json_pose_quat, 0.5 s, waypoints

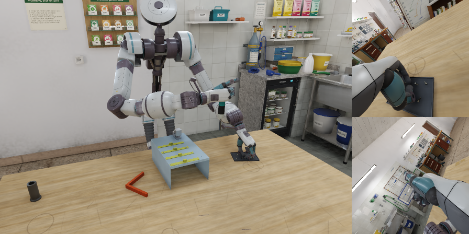R 676 215 421, -54 84 3, 84 54 1, 0, tips 86 116 98, 32 52 87, 7 52 86. L 734 318 5, 5 0 -100, -95 -30 -5, 0, tips 24 -45 133, 27 -71 135, 8 -54 92. Base. Camera 1755 -470 752, -88 30 -37, 33 94 -1
{"right": {"position": [0.676, 0.215, 0.421], "rotation": [0.628, -0.330, -0.613, -0.349], "gripper": 0.000, "thumb": [0.086, 0.116, 0.098], "index": [0.032, 0.052, 0.087], "middle": [0.007, 0.052, 0.086]}, "left": {"position": [0.734, 0.318, 0.005], "rotation": [0.014, -0.805, 0.593, -0.023], "gripper": 0.000, "thumb": [0.024, -0.045, 0.133], "index": [0.027, -0.071, 0.135], "middle": [0.008, -0.054, 0.092]}, "base": [0.000, 0.000, 0.000]}

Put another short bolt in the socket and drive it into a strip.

{"right": {"position": [0.675, 0.215, 0.421], "rotation": [0.625, -0.334, -0.617, -0.343], "thumb": [0.083, 0.118, 0.098], "index": [0.033, 0.055, 0.081], "middle": [0.007, 0.054, 0.079]}, "left": {"position": [0.734, 0.317, 0.003], "rotation": [0.015, -0.804, 0.593, -0.024], "index": [0.027, -0.072, 0.135], "middle": [0.009, -0.054, 0.091]}, "base": [-0.001, 0.000, 0.000]}
